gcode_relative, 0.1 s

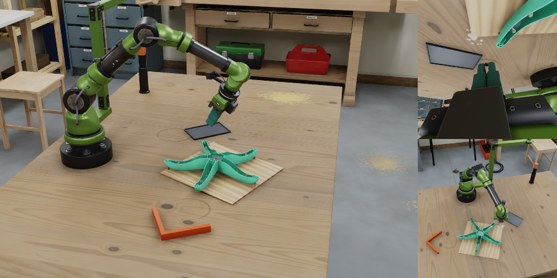R 389 164 105, -46 17 -87, -28 -96 -4, 6. Camera 788 -1380 809, -23 87 -44, 97 25 -1

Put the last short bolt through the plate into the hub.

G91 G1 X3.4 Y-9.2 Z-0.7 A-0.4 B-2.2 C3.5 S0.2
